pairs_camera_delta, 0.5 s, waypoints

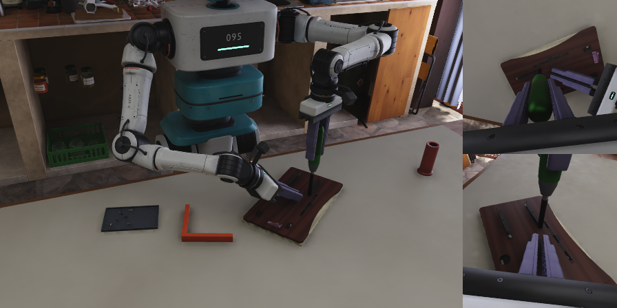R 185 119 1242, 73 33 60, 42 48 -77, 8. L 232 -4 1197, -2 86 51, -71 35 -61, 32. Base. Camera 774, 2 -85 -52

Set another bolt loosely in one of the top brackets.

R: position x=+0 y=+2 z=+1 rotation rx=+0.0 ry=-0.3 rz=+0.5 grip=+1 | L: position x=+0 y=-2 z=-1 rotation rx=-0.1 ry=+0.0 rz=+0.0 grip=-32 | base forward=+0 left=+0 turn_left=+0.0
